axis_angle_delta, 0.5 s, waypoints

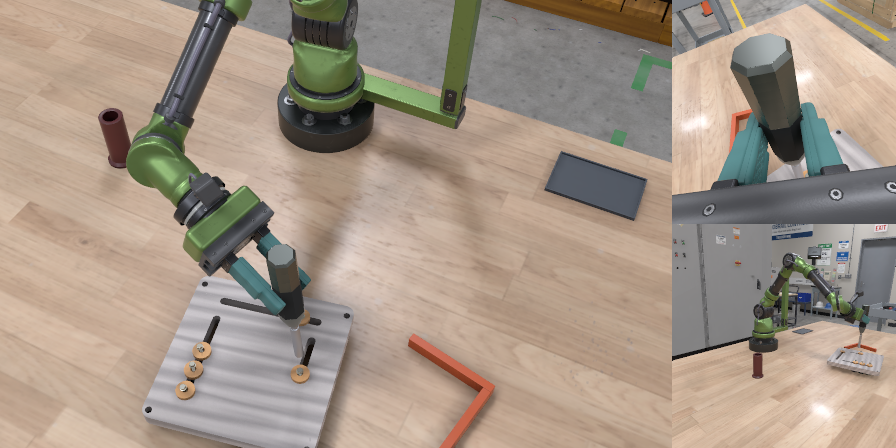R 485 194 219, 22 89 -40, 96 -26 -6, 31. Camera 917 466 957, -57 -28 -77, -44 90 1

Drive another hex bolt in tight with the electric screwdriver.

position: 0.2 1.1 -0.5; rotation: -0.67 -0.73 0.13 3.4; gripper: 0.0
